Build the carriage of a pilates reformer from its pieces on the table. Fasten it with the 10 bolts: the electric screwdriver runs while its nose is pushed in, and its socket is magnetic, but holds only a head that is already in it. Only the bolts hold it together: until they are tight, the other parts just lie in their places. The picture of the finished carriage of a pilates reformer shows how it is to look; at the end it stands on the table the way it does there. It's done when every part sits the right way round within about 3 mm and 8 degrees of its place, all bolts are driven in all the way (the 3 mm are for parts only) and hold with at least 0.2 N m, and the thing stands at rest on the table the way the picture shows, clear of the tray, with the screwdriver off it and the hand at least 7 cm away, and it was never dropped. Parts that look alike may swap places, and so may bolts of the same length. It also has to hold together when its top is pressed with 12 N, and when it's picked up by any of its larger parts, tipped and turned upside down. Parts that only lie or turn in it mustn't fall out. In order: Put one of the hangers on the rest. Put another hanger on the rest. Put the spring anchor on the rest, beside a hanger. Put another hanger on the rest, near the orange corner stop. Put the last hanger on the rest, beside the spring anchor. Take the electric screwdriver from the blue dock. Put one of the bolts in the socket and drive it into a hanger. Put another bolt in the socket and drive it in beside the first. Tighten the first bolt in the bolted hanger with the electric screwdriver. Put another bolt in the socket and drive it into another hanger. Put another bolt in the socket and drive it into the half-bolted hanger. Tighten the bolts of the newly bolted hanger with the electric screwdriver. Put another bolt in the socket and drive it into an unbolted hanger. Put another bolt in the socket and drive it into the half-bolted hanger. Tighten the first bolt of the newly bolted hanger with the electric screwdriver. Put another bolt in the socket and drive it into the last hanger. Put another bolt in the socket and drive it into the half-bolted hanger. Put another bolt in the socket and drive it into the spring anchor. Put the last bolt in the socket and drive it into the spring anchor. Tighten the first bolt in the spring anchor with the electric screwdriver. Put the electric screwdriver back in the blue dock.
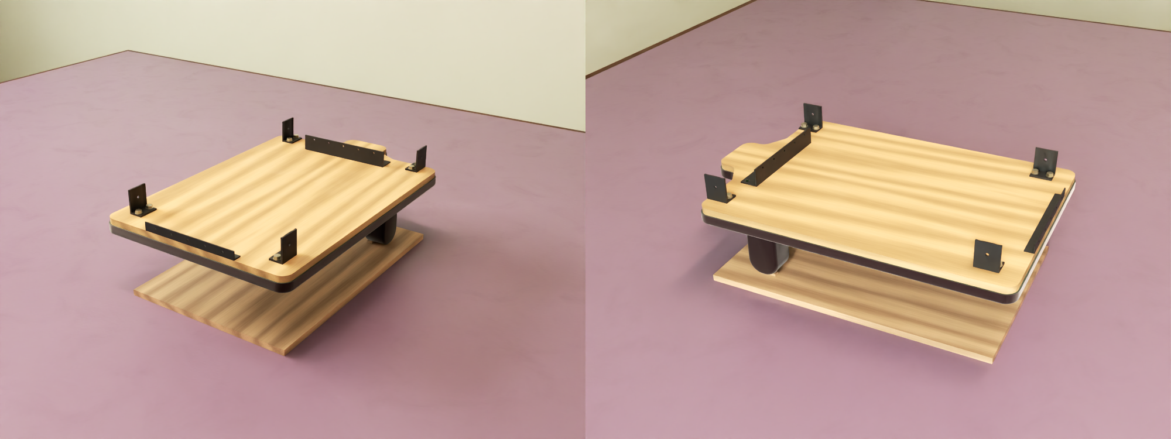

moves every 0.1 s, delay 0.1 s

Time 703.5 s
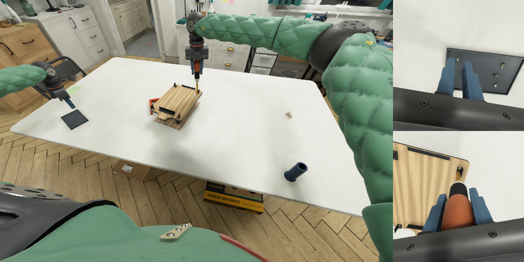C550 R501594435502600497600499503034e593532348 L317636415499600500570500428013e314553290

hold
R501499499
R501494499500501499500
R501496499500502499500
R501497499501503500500
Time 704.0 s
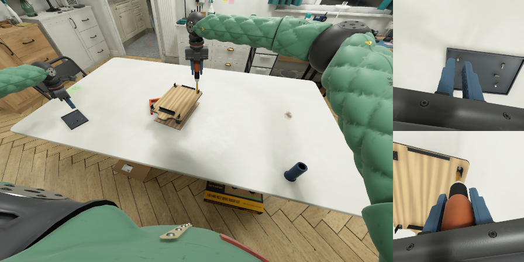C550 R501594435502600498600498502034e592532348 L317636415499600500570500428013e314553291

R502497498501503500500
R502497498501503499500
R501497499501503499500
R501497499500503499500
hold
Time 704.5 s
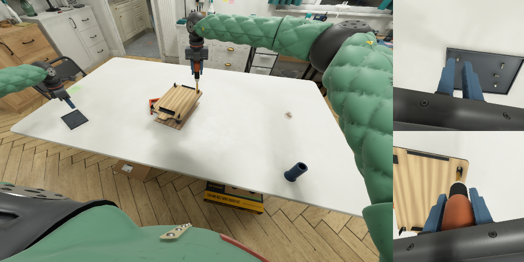C550 R501594434502600498600498496034e593532348 L317636415499600500570500428013e314553290

hold
hold
hold
hold
hold
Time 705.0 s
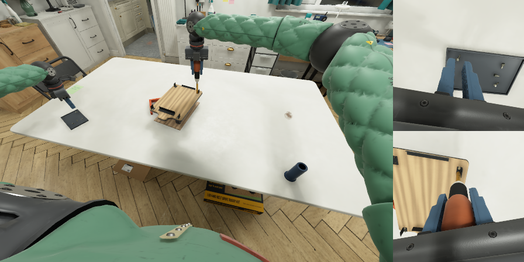C550 R501594434502600498600498495034e593531348 L317636415499600500570500428013e314552290

R501499498
R501506498
R501507498
R502500499
R502494499500501499500
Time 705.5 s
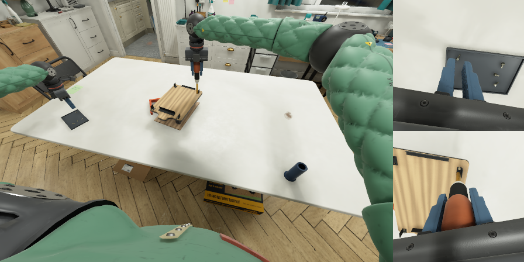C550 R501595435502600498600498495034e593532348 L317636415499600500570500428013e314553291

R501496499500502499500
R501497498500503499500
R501497498500504499500
R502497498501503500500
R501497499500503500500
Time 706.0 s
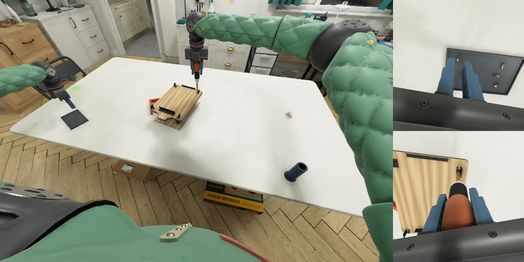C550 R501594434502600498599498490034e593531348 L317636415499600500570500428013e314553290

R501497499500503499500
hold
hold
hold
hold
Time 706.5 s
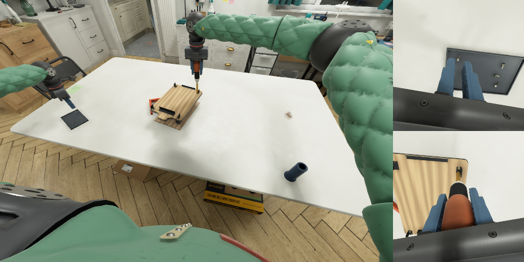C550 R501594434502600498599498487034e593531348 L317636415499600500570500428013e314553290

hold
hold
hold
hold
hold
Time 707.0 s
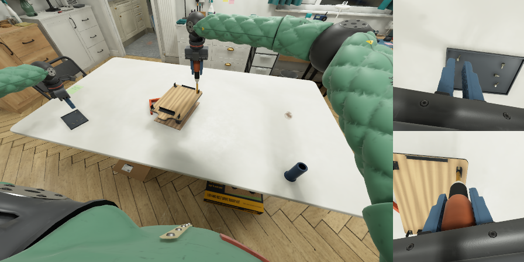C550 R501594434502600498599498487034e593531348 L317636415499600500570500428013e314552290

hold
hold
hold
R502500499
R502506499
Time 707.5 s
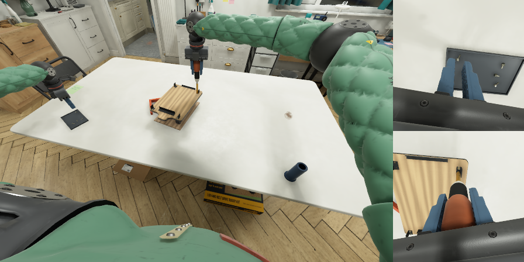C550 R501594434502600498599498487034e593531348 L317636415499600500570500428013e314552290

R502507499
R502499499500501499500e489501503
R502494500500502499500
R501496499500502499500
R501498499501503499500
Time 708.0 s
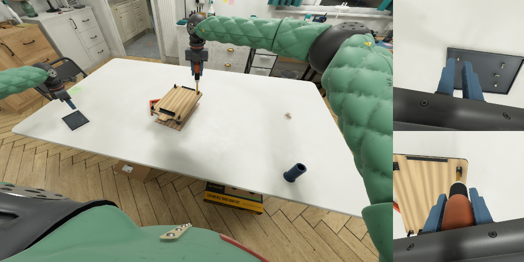C550 R501596435501600497599498486034e593532348 L317637415499600500570500428013e314554291

R501497498501503499500
R501497498501503499500
R501497499501503499500
R501497499500503499500
hold
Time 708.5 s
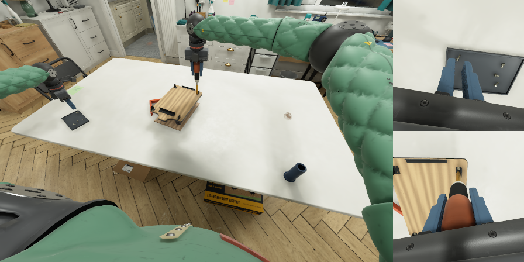C550 R501596435502600498598498481034e593532348 L317637415499600500570500428013e314553290

hold
R502497498501500500500
hold
R501497499
hold
